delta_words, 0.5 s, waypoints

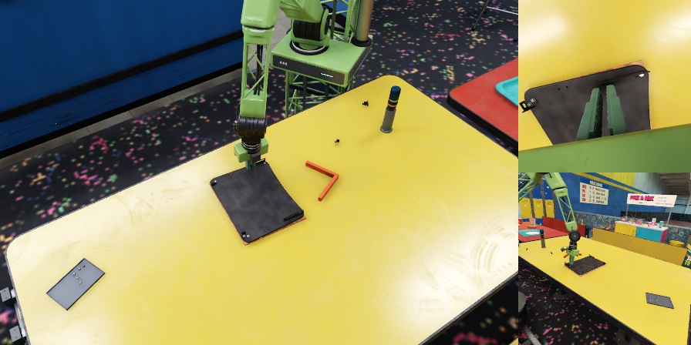R -66 1182 1114, -7 99 14, 90 0 44, 10. Base. Camera 1971, -2 73 68, 100 3 0

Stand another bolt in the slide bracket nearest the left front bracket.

R left 1 up 70 away 2 tipaway 0 B500500500
